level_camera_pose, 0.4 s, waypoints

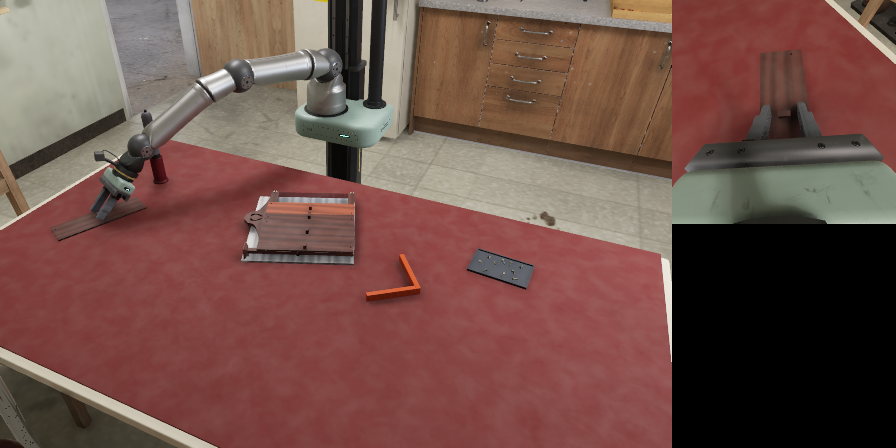R -679 834 1220, -56 68 -47, -65 0 76, 38. Base. Camera 1616, 0 58 81, 100 0 0
R330709555444568453435500576038 B500500500

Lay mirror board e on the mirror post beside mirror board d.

R331709555445569453435500576000
